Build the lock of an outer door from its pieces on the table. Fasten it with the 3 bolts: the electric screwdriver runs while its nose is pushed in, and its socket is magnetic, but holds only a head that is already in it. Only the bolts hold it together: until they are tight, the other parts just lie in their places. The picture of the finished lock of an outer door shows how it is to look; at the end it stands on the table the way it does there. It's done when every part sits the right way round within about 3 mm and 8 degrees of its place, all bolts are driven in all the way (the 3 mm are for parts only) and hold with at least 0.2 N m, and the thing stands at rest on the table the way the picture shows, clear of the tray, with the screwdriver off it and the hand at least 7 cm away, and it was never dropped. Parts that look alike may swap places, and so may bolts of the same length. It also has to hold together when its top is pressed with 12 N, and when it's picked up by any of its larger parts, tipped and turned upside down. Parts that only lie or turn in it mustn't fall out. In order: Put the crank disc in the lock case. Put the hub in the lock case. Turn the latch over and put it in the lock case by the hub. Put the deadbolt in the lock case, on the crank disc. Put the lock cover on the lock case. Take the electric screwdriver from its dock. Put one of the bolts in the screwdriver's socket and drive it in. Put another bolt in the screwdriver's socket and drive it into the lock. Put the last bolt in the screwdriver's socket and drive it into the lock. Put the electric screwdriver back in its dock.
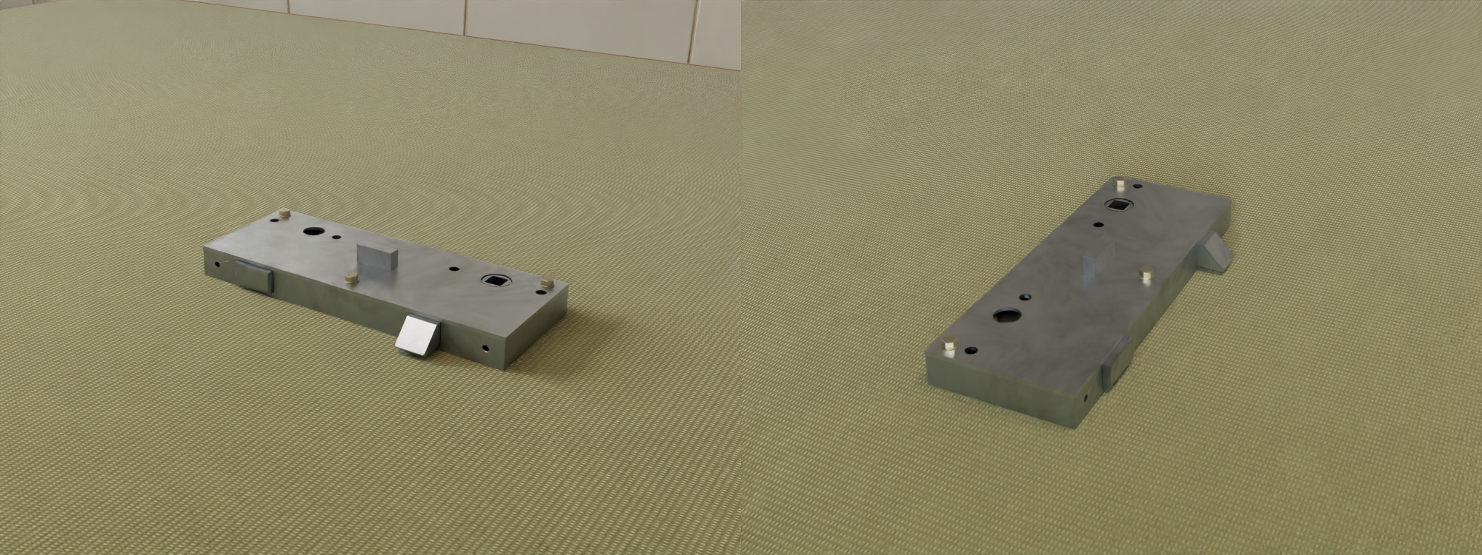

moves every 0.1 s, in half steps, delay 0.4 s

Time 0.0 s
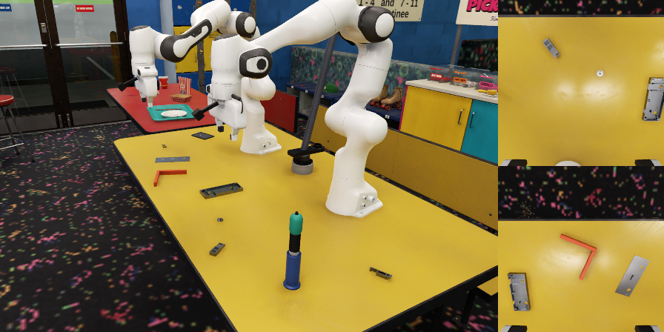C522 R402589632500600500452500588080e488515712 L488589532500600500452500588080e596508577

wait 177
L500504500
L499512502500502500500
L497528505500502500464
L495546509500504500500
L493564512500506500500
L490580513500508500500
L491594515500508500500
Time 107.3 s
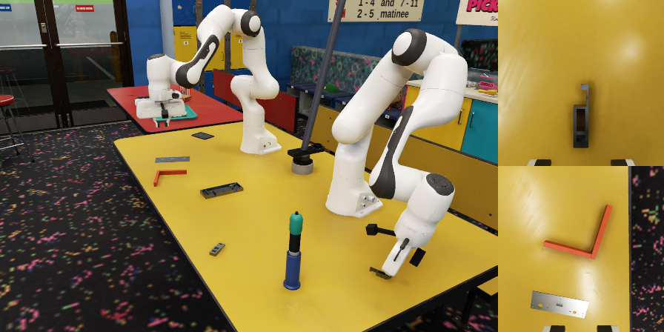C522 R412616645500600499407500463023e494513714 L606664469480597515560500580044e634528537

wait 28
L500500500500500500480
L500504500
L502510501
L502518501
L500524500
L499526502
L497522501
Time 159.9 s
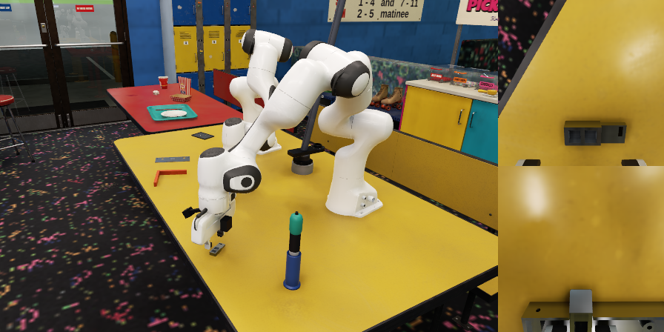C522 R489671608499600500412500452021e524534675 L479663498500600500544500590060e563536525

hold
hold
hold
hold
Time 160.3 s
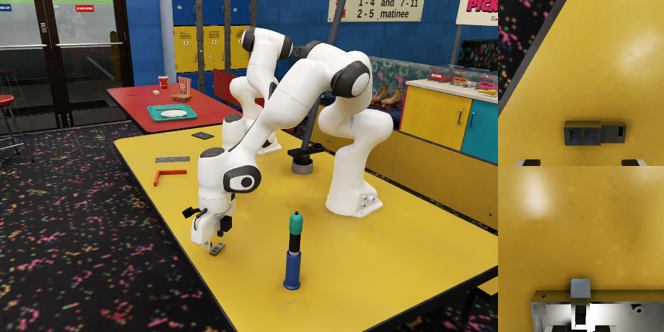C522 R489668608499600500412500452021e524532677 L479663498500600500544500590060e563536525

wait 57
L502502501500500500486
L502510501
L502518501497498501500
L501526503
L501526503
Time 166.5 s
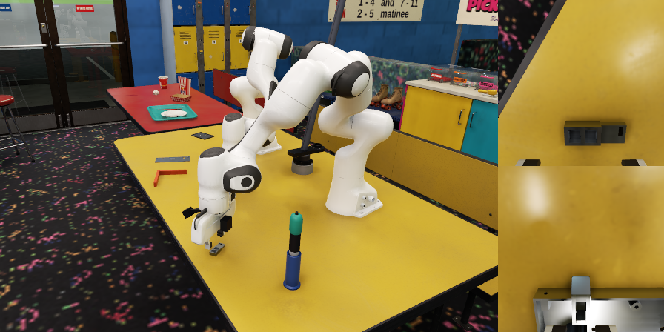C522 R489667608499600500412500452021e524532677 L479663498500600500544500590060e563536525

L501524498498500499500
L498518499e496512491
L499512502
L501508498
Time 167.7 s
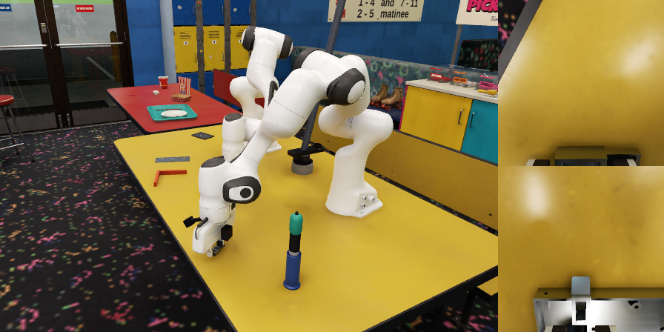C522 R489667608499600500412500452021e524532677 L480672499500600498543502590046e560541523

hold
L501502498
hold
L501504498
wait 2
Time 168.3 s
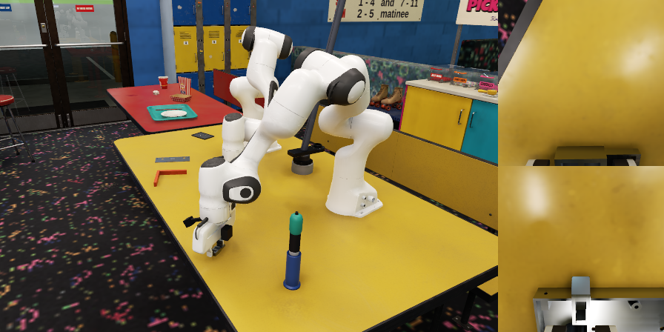C522 R489667608499600500412500452021e524532677 L480672499500600498543502590046e560541523

L500502500
hold
L500502500500500500460
L500502500500500500460
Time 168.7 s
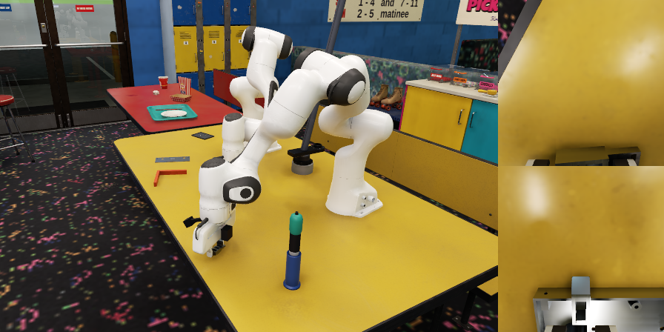C522 R489667608499600500412500452021e524532677 L480672499500600498543502590047e560541522

L500502500500500500460
hold
L500504500499500502490
L500504500499500502490
L500504500500500500490
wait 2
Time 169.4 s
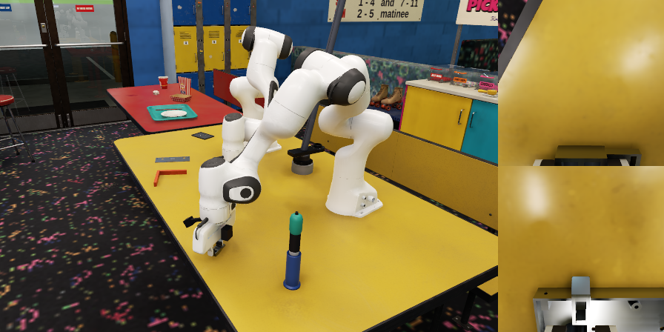C522 R489667608499600500412500452021e524532677 L480672499500600498543502590037e560541522

hold
hold
hold
hold
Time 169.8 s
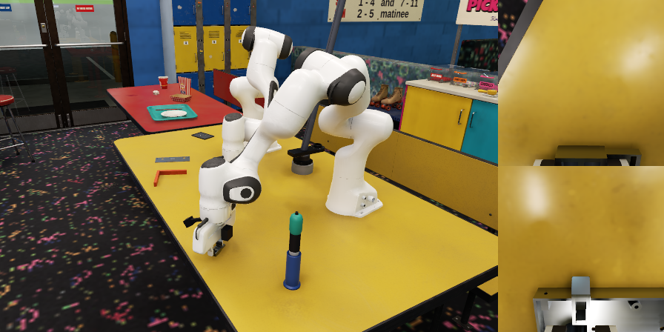C522 R489667608499600500412500452021e524532677 L480672499500600498543502590037e560541522

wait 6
R500496500 L500500500
R500492500 L500494500
R500484500 L500484500
R499476502e505486515 L497472501
R492470509500504500500 L499464506500498500500
R484470518500512500500 L498460515500494500500
R468472532500522500500 L496464533500490500500
R460480546500530500523 L494474552500486500500
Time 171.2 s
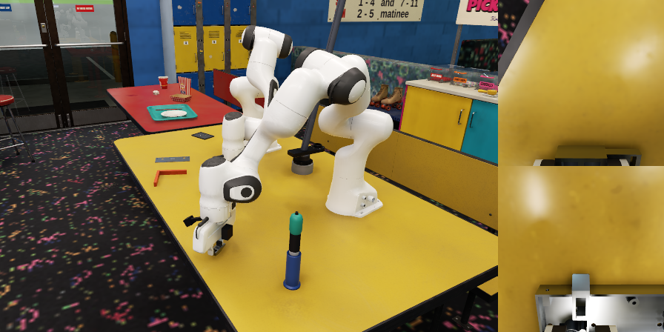C522 R489665608499600500412500452021e524530680 L480669499500600498543502590037e562539523

R447490559500538500500 L493484573501482498500
R438496567500544500500e483484520 L492492586501478498500
R432500573500546500500 L490496597500474500500
R432500576500546500500 L488496600500474500500
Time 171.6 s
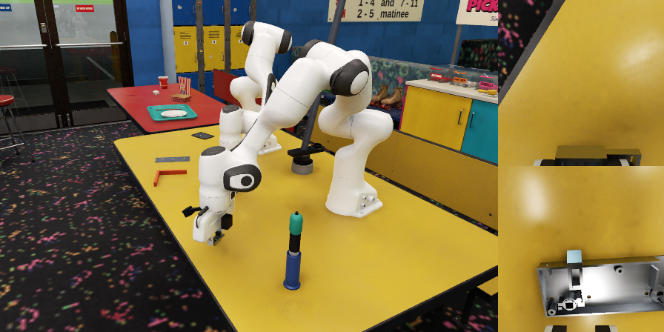C522 R486659612499600500408499460021e523526684 L479663502499600498539502592037e563534527

R432500576501548498500 L488496600500474500500
R432500576501548498500e481492512 L489498601502474501500
R431498575502548501500 L489500601503474499500
R431498575502548501500 L489500601503474499500
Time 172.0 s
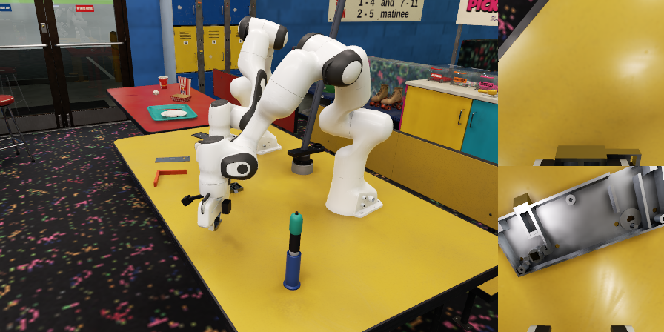C522 R473658625499600500401499490044e519522688 L477660520500600498523502597037e561530535

R431498575500548500500 L488498603500474500500
R431498575500546500500 L489498601500474500500
R432500573502546501500e479502499 L488498600500474500500e483498532
R432502573502548501500 L489498599502474501500
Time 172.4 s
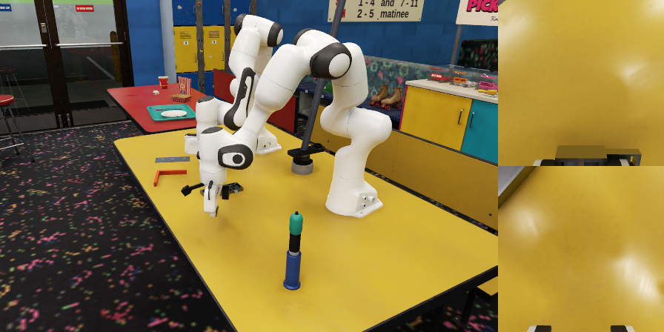C522 R459657642500600500403500526044e514520692 L475660541500600499503501600037e557527544

R433502574500548500500 L489496601502474501500
R431500575500548500500e477508491 L488494600503474499500
R431500575502548501500 L487498593501476498500
R432500576502548501500 L491506584500478500500
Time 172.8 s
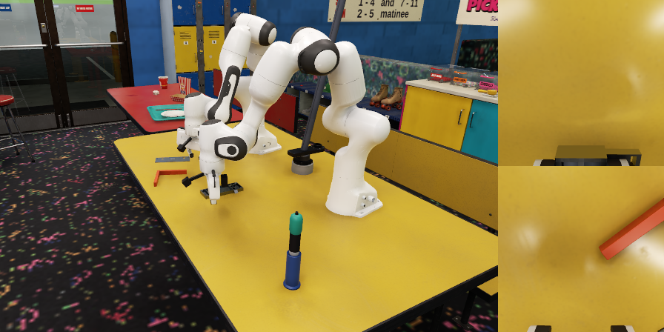C522 R444657657500600500418500558044e508519693 L473660563500600499482501598037e553526552

R433500574500546500500 L493512569502482501500
R435502571500544500500e468518483 L494520548502488501500
R445508563500538500500 L496526526500494500500
R455516550500532500500 L499528513500498500500
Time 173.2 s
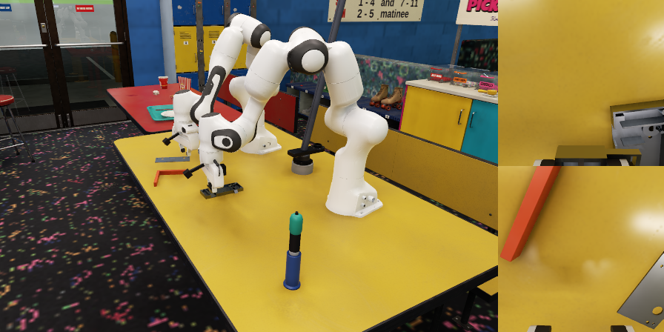C522 R430657673500600500444500583044e503521692 L470659584501600500463501593037e549527560

R467520534502522501500 L501522503
R480522521502514501500 L500516500
R489520510 L500508500
R497516505
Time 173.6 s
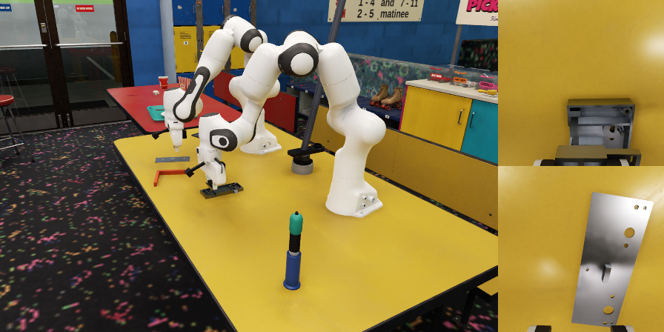C522 R416658688500600499474501596044e496524688 L469663595501600500454500589037e544530564

R500510500 L500500500499498502500
hold
L500500500500500500500
hold
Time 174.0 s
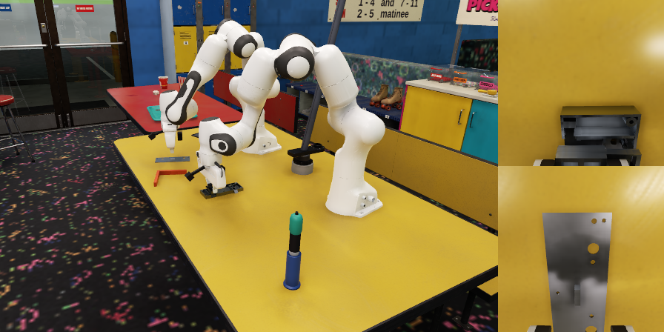C522 R411662694500600500486500599044e490528685 L469667595501600500453500588037e542532565

hold
hold
hold
hold
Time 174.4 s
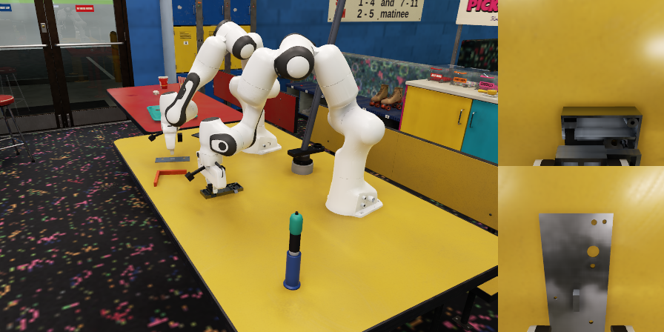C522 R411664694500600500485500599044e489529684 L469667595500600500453500588037e542532565

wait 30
L498502499
L497504498501502498500
L497506498
L498506499500502500500
L502504501
hold
L503502502
hold
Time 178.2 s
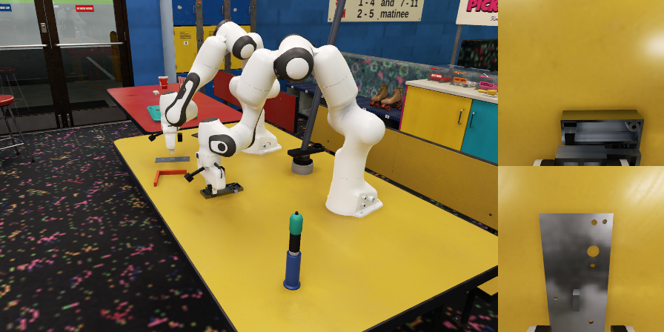C522 R411664694500600500485500599044e489529684 L468668595501600500454500589037e541533564

hold
L499502502
hold
L500500500
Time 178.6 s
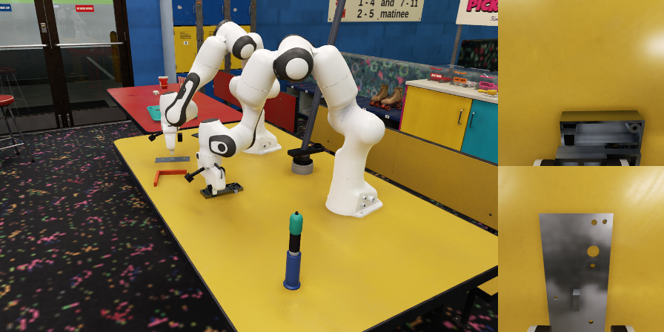C522 R411664694500600500485500599044e489529684 L469668595501600500454500589037e541533564

hold
hold
hold
hold
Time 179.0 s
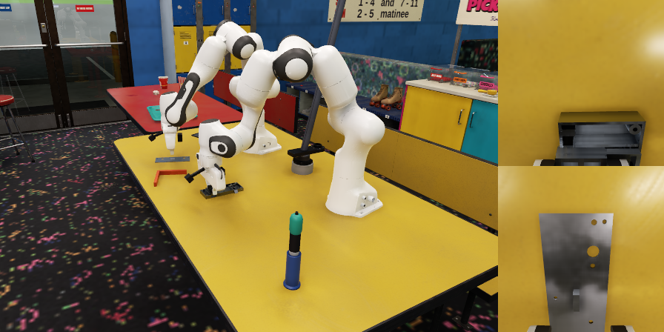C522 R411664694500600500485500599044e489529684 L469669595501600500454500589037e540533565

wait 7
L502500501503502499500
L502502501
hold
L500504500
L500504500
L500504500
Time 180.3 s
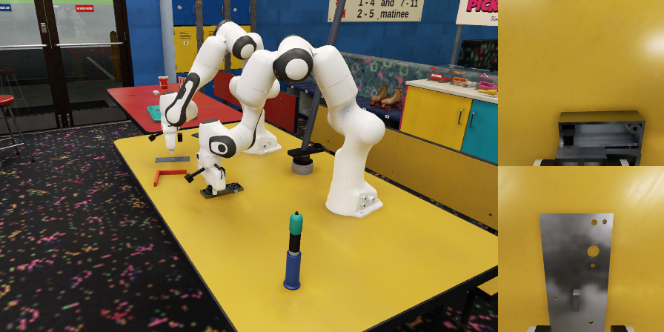C522 R411664694500600500485500599044e489529684 L469669595501600501455499589037e540533564

hold
L500502500
hold
hold
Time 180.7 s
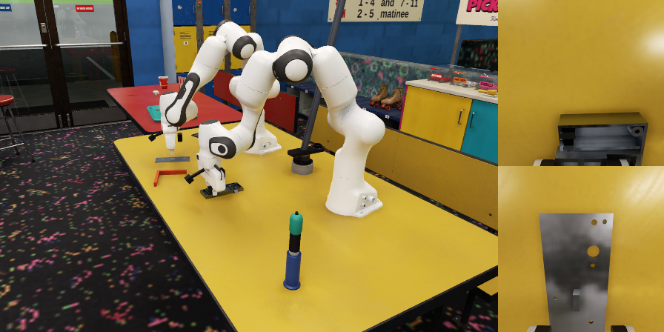C522 R411664694500600500485500599044e489529684 L469669595501600501455499589037e540534564

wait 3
L500502500
hold
L500504500
L500504500
L502504501
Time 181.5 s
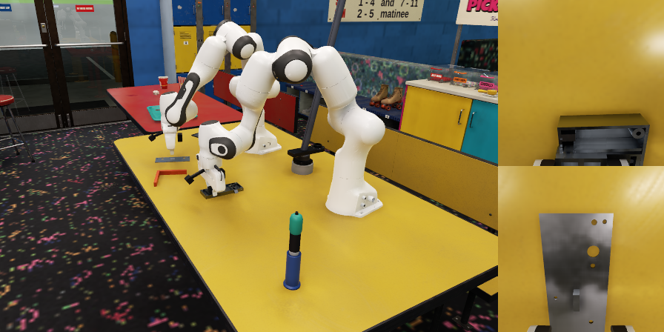C522 R411664694500600500485500599044e489529684 L469670595501600501455499589037e540534564

L500502500
L500502500
hold
hold
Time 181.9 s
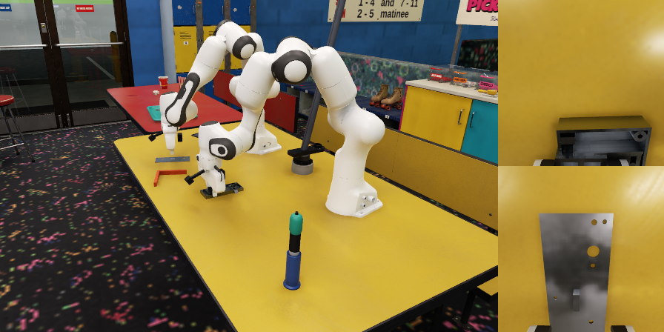C522 R411664694500600500485500599044e489529684 L469671595501600501455499589037e539535564

hold
L500500500500500500514
L500500500500500500506
hold
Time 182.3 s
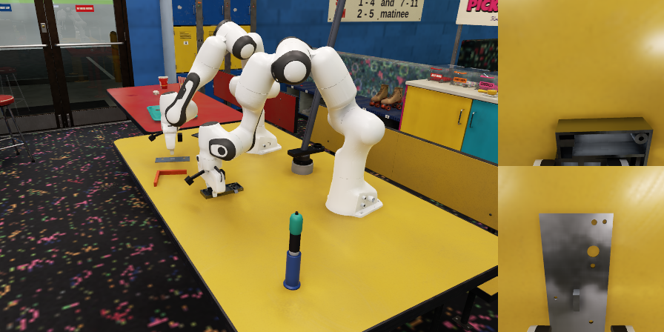C522 R411664694500600500485500599044e489529684 L469671595501600501455499589037e539535564

hold
hold
hold
hold
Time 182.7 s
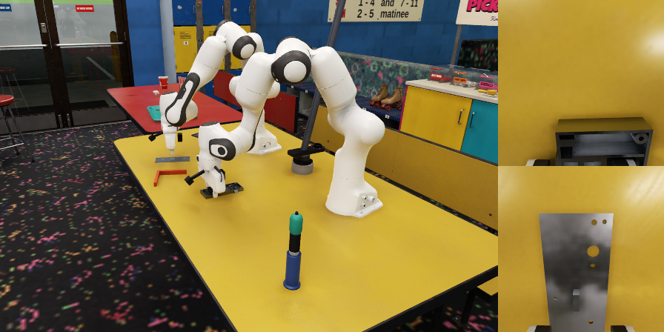C522 R411664694500600500485500599044e489529684 L469671595501600501455499589049e539535564

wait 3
L502498501
L503494499
L501488498
L498482499
L497478501
L499482502
L500490500
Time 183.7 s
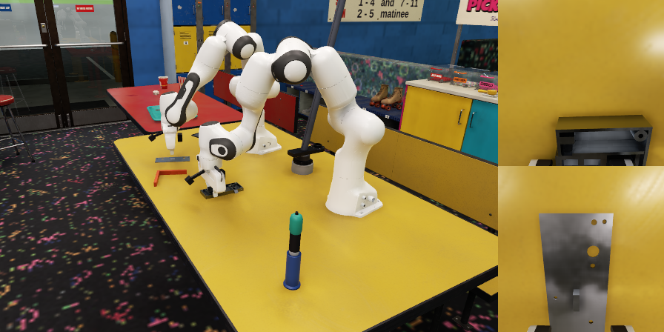C522 R411664694500600500485500599044e489529684 L469670595501600501455499589043e539534564

hold
hold
hold
hold
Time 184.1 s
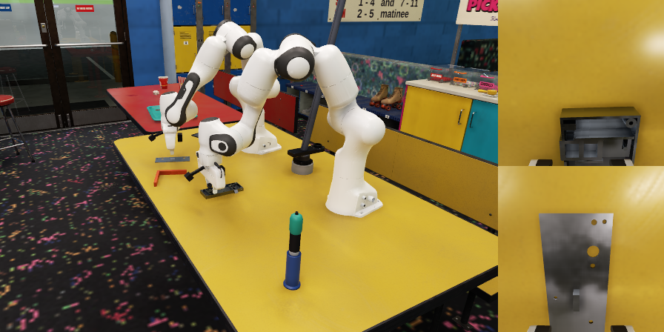C522 R411664694500600500485500599044e489529684 L469667595501600501455499589043e542532564

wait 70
R500504500500500500471
R499510497
R500518496
R500524496
R501526498498502499500e489520484
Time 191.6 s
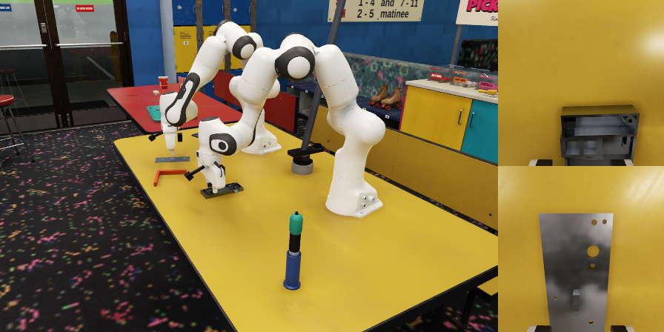C522 R411664694500600500485500599044e489529684 L469666595501600501455499589043e542532564

R501524498
R501518498500500500500
R500514500
R500508500
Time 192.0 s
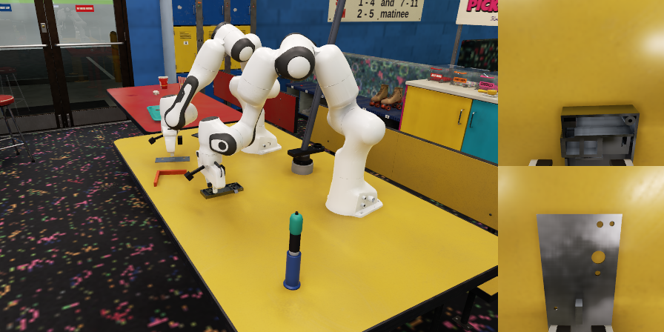C522 R411668693500600500486500599015e487532682 L469666595501600501455499589043e542532564

R499504502
R500504500
R500504500
hold
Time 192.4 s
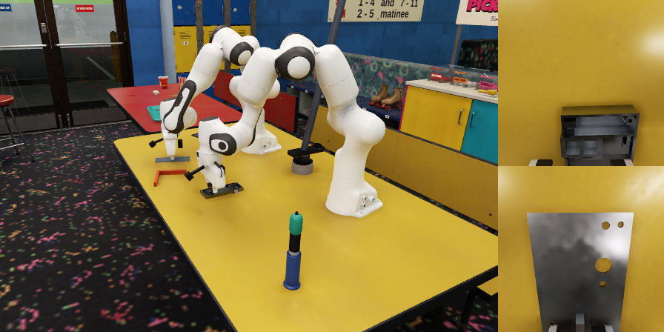C522 R411672693500600500486500599015e485535679 L469666595501600501455499589043e542532564

hold
hold
hold
hold
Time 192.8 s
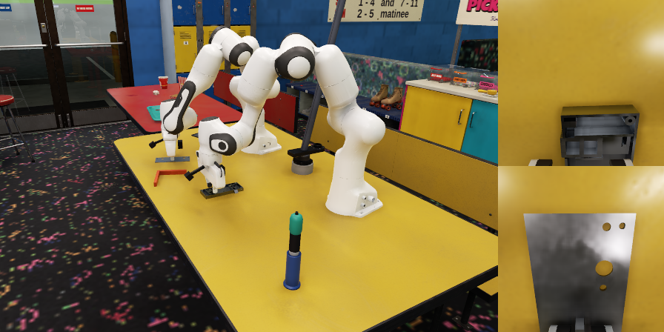C522 R411672693500600500486500599015e485536679 L469666595501600501455499589043e542532564

R500500500500500500485
hold
hold
hold
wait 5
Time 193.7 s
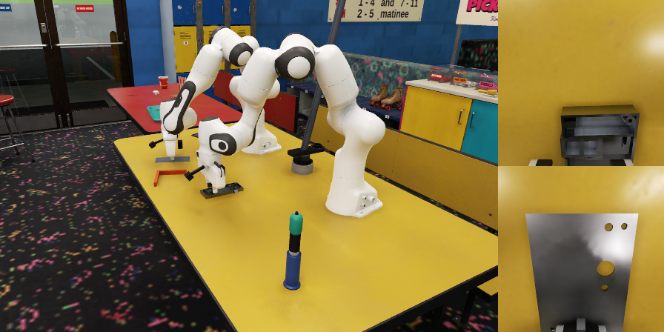C522 R411672693500600500486500599005e485536679 L469666595501600501455499589043e542532564

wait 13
R500498500 L500496500
R500492500 L500490500
R500482500 L501482498
R501474498 L502476497
R503466495 L506468487500502500500
R507462488500498500500 L513462475500506500500
R516464477 L519458458500510500500
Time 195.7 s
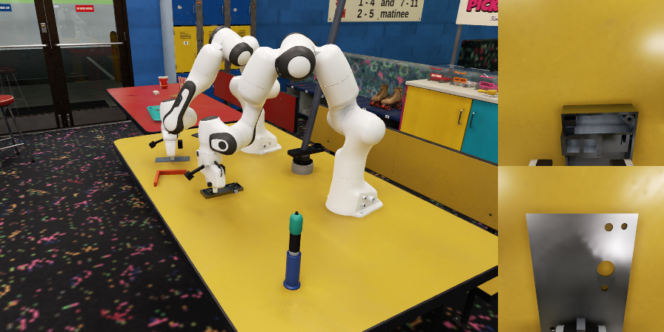C522 R411671693500600500486500599005e486534680 L469665595501600501455499589043e543531564

R528472466500496500500 L528460442500512500518
R540482450500492500500 L534462429500514500500
R550488437500490500500e546486502 L541464422500518500500
R556492429500490500500 L543466418500518500500
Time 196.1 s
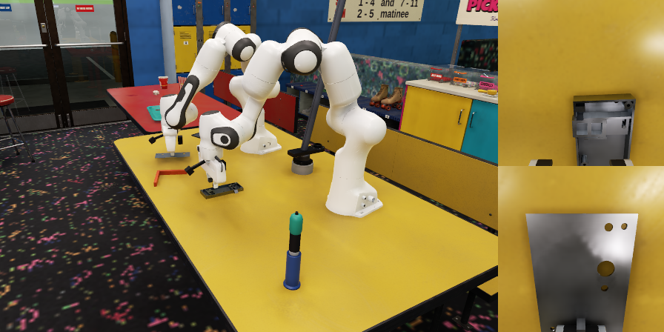C522 R412665692500600500485500599005e489530683 L470659592500600501457499590043e548527563

R558496425500490500500 L542466416499518497500
R559498423500490500500 L542464416499518497500
R561498423500490500500 L542464416500518500500
R560496424500490500500e542498497 L542464416500516500500
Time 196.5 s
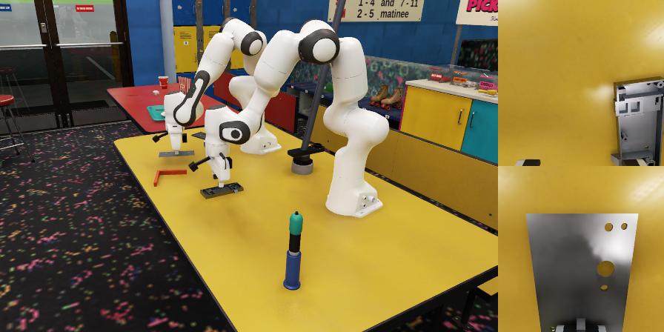C522 R420661682500600500481500598005e498526685 L477650578500600501467499594061e560519562

R559496423499490497500 L542464416498516499500
R559496423499490497500 L542464416498518499500
R559494423500490500500 L542464416498518499500
R561496423500488500500e538506495 L542464416498516499500
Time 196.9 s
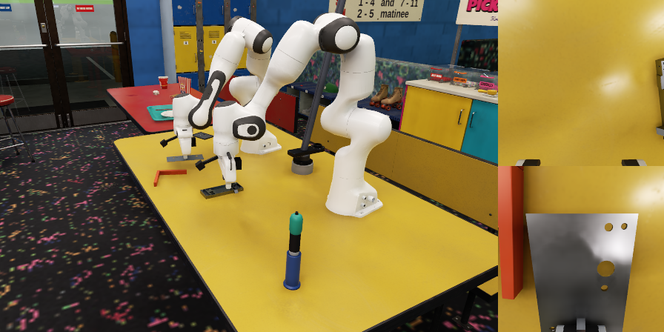C522 R433660665500600500474500597005e506524685 L486643560500600501481499598061e572513565

R561498423500488500500 L541464417498516499500
R560498422498490499500 L542464416498518499500
R557496422498490499500 L542462416498518499500
R559496423500490500500e534514490 L541462415498516499500
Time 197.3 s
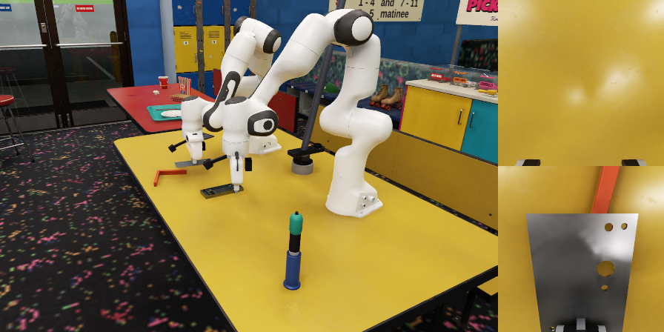C522 R445660649500600500467500595005e514524685 L495636542500600501494499600061e581510572

R559496426500490500500 L541464415498516499500
R555500433497490501500 L541464415498518499500
R546504441497492501500 L541464415500518500500e504500498
R537512455500494500500 L541464415500516500500
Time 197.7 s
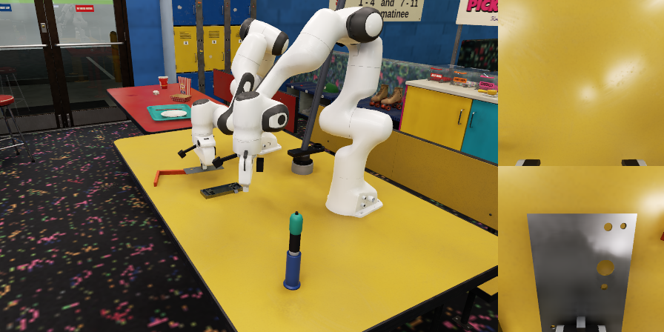C522 R458659633501600500460500592005e521526683 L505628525500600500508500600061e586509576

R524520468500496500500 L543464414498516499500
R514526481 L542466416498516499500
R505524491498498499500 L542466416498518499500
R501518498 L540466416500518500500
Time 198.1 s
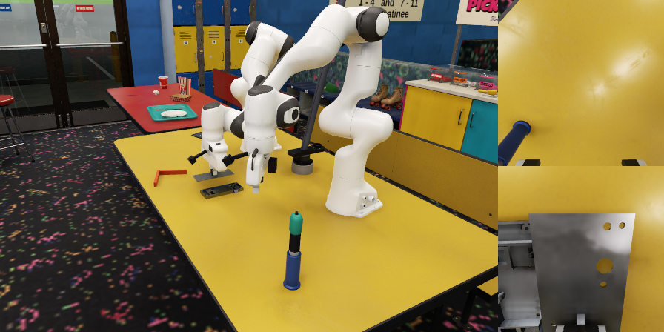C522 R470660618500600500454500589005e527530680 L513620507500600500522500598061e589509575

R500514500 L541464415500516500500
R501508498 L541468417498516499500
L540472424498516499500
L534482434499514502500
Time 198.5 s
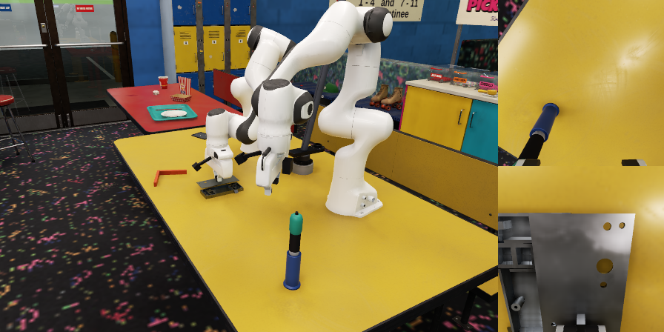C522 R474665613500600500452500588005e529534676 L522613488500600500535500594061e589509572

L529492445499510502500
L521504461498506499500
L511514478498504499500
L504516490
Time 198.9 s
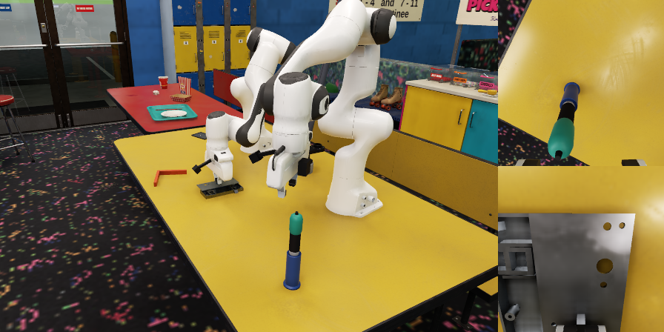C522 R474667613500600500452500588005e529535675 L531606471500600500547500588061e590509565

L502514497
L500506500500500500500
hold
hold
